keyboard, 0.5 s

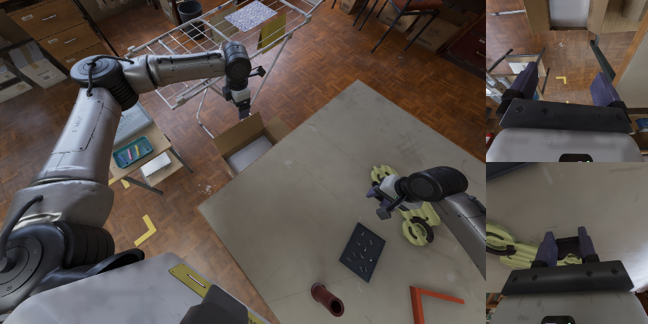R 454 553 96, -1 100 -1, -75 0 67, 37. L -19 490 427, 0 100 0, 44 1 -90, 90. Base. Head 30 68. Camera 609, 0 93 37, 100 0 0

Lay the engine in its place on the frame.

R> d78 f15 w17 e30 x12
